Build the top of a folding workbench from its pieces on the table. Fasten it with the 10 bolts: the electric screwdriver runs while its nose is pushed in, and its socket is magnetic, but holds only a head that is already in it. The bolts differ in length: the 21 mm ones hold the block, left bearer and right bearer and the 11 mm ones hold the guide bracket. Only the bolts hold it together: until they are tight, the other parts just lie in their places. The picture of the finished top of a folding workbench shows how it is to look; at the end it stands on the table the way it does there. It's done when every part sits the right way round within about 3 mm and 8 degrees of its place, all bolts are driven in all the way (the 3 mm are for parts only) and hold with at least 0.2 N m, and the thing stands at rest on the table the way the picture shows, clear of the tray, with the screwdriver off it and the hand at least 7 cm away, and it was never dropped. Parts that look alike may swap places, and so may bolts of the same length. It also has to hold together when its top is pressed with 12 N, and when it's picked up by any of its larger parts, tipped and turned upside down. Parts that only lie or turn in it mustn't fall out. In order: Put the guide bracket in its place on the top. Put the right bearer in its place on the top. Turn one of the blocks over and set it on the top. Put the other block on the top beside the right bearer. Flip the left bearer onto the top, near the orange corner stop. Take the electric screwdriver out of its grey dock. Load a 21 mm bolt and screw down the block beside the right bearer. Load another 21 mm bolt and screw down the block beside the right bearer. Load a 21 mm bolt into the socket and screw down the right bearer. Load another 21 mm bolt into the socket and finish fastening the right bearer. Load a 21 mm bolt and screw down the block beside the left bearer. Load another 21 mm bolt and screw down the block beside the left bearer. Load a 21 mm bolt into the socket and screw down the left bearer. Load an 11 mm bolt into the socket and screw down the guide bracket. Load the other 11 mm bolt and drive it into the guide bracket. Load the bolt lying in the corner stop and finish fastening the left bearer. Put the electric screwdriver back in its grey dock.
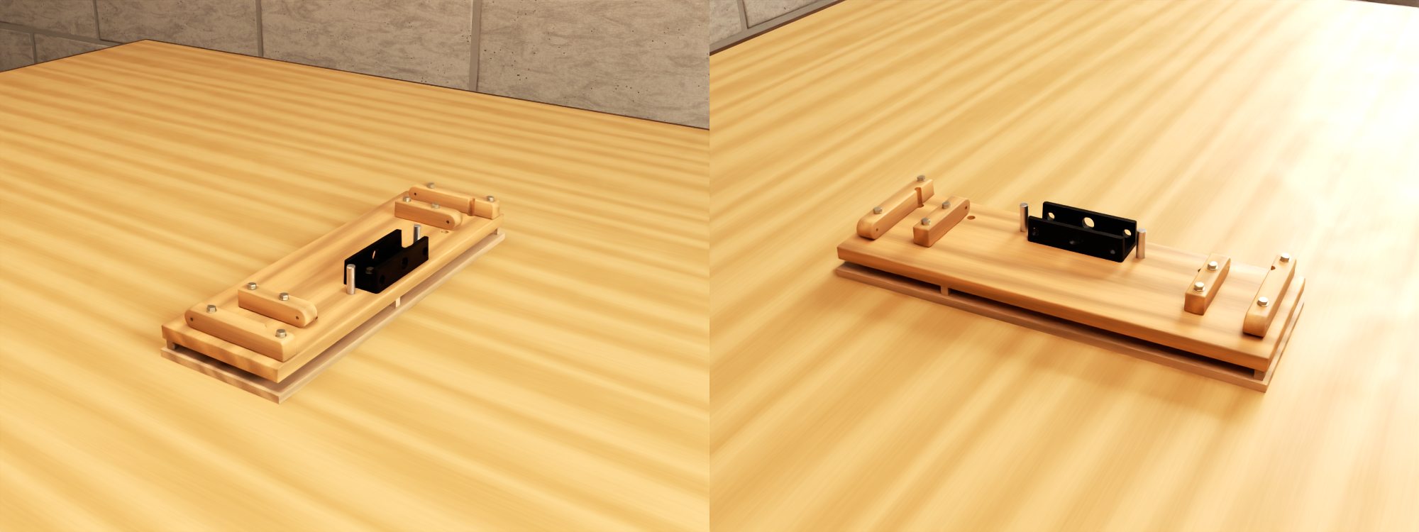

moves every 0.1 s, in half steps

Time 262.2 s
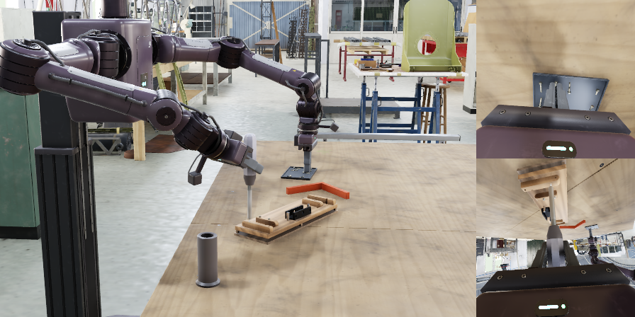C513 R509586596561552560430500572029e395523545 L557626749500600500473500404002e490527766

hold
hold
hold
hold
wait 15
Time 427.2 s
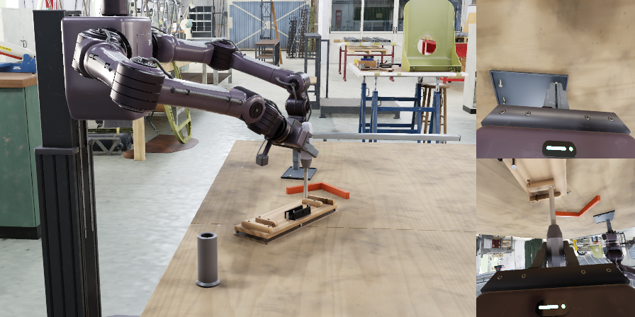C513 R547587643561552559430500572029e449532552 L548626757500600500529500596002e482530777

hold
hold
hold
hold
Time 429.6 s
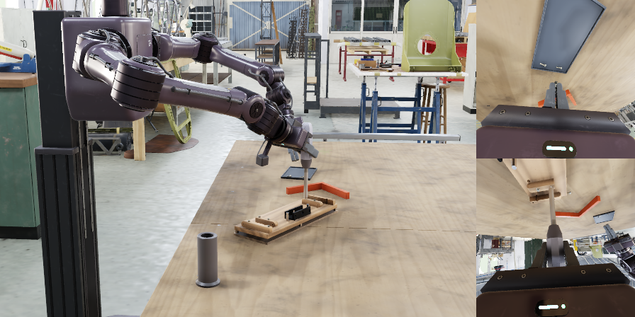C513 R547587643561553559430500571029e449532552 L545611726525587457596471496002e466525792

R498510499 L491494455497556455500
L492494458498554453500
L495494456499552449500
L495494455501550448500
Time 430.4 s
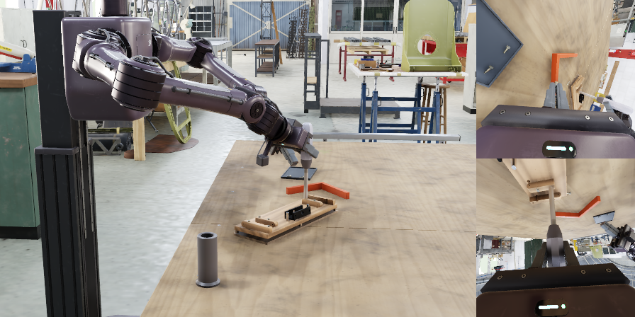C513 R547587643561553559430500571029e450532553 L542609706540560431520421442002e462529795

L493492456508538440500
R496510499 L493496454509534438500
L495496455507532435500
R494510498 L495494455510530434500
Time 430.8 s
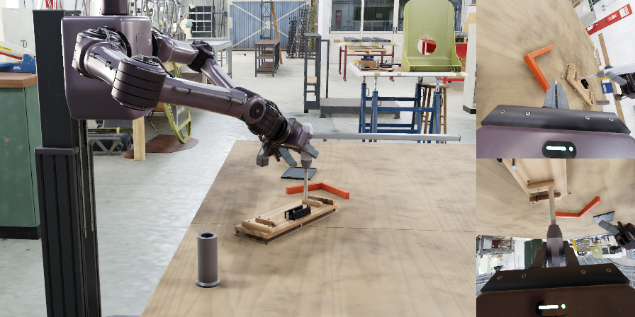C513 R547588643561553559430500571029e450532553 L541608696545544422466428440002e464533793

L495494455510526432500e525522479
L493492454510522432500
L494492452511518430500
R496510499 L493492448512516433500
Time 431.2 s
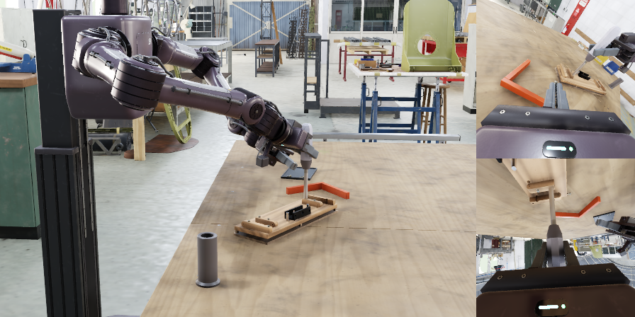C513 R547588643561552559430500571029e449532553 L540607686549525416426462445002e469539788

L492492443511512438500
L492492443508508452500
L493494448506504466500e530522465
L494494458504502480500
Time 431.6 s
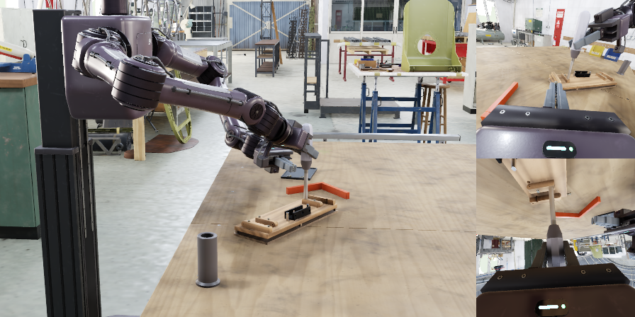C513 R547588643561553559430500571029e450532553 L538606674550511414414496449002e475545780

L495494469500500492500
L495494484
L497498495500500500500
hold
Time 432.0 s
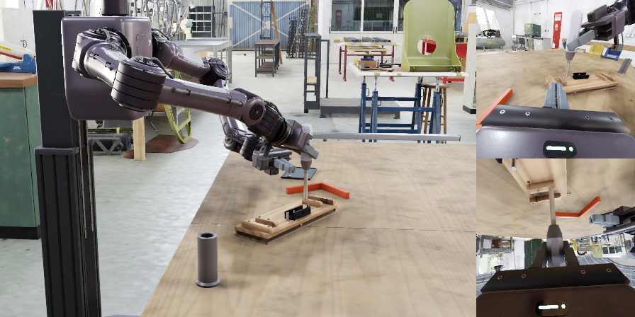C513 R547588643561552560430500571029e449532553 L538605669550510414414499449002e477547778

hold
hold
hold
hold
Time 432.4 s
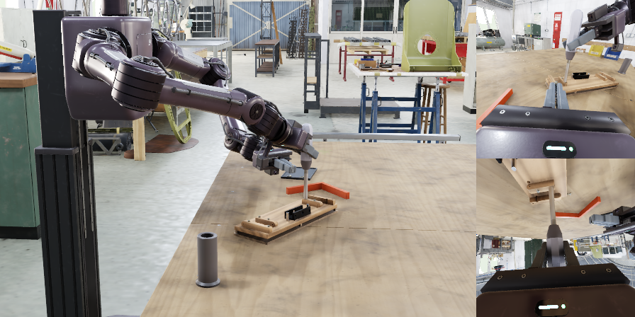C513 R547588643561553559430500571029e450532553 L538605669550510414414499450002e477547778

hold
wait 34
R499504502497500503500
R506500508494500506500
R510502514488500511500
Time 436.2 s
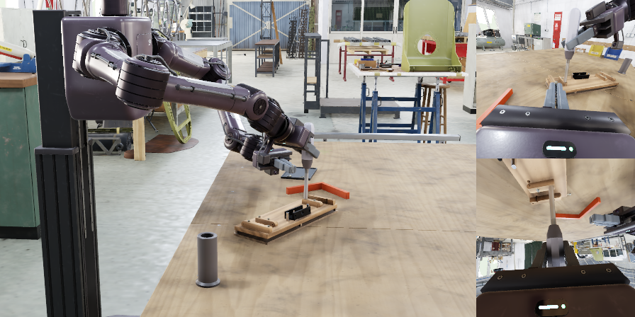C513 R548588643560555558430500571029e451531554 L538605669550510414414499449002e477547778

R512506521481500515500
R516508524478500516500
R515510526478500516500
R516510524478500516500
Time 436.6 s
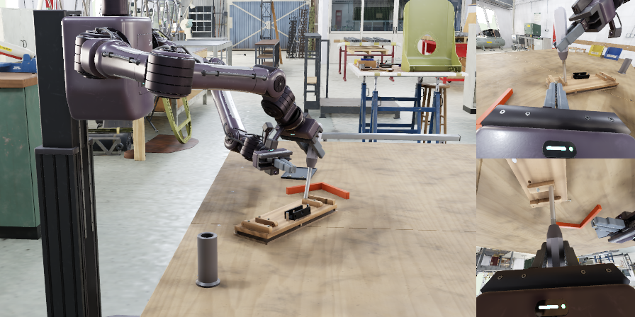C513 R552590649549574546430503571029e464527562 L538605669550510414414499449002e477547778

R514508521479500514500
R508494515489502507500
R501478509
R495456511503500497500
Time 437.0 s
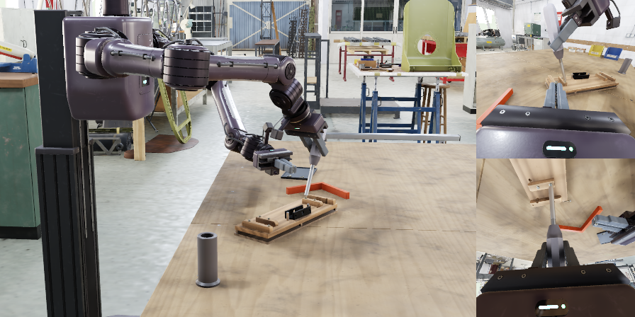C513 R554588652546579540430504571029e471524569 L538605669550510414414499450002e477547778

R486444519506500494500
R478438531514502488500
R470436543520502483500e481500480
R464438550522502482500
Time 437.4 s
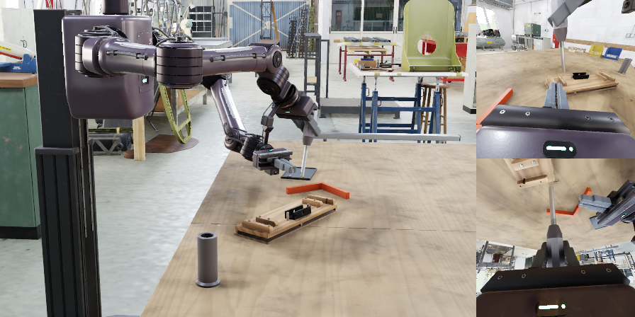C513 R550576658552571547431503572029e468523566 L538605669550510414414499450002e477546778

R461442551525502480500
R464458548522502484500
R471468541519502487500
R477486533511500491500
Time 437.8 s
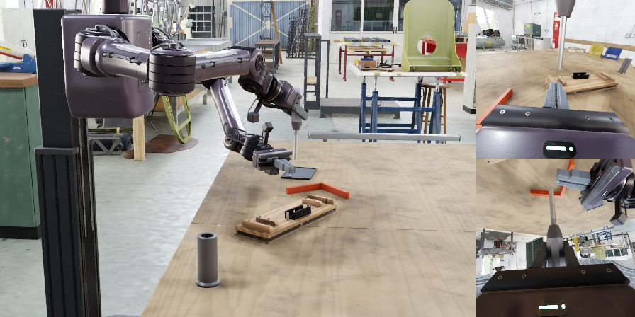C513 R542566670562555556433500574029e465526563 L538605669550510414414499450002e477546777

R486500525506500495500e508506507
R491510514
R495512503
hold
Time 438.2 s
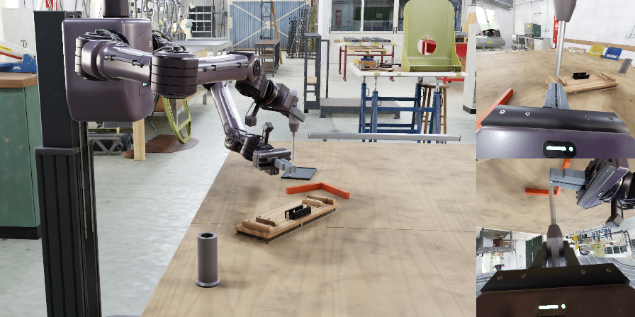C513 R541569673562553557433500574029e466528564 L538605669550510414414499449002e476547778

R497502497 L496498499
hold
hold
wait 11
R498498499
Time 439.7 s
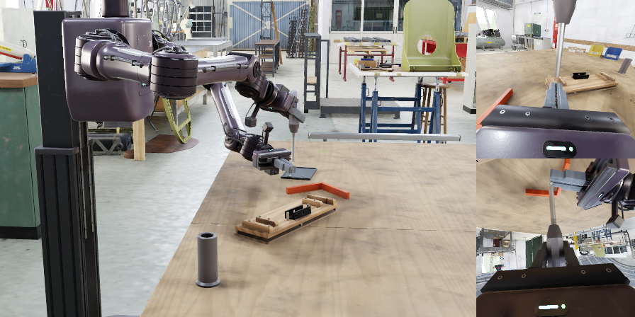C513 R541569672562553557433499574029e466528564 L538605669550510414414499450002e476547778

R497504501
R497508503498500499500
R497508501
R498506499
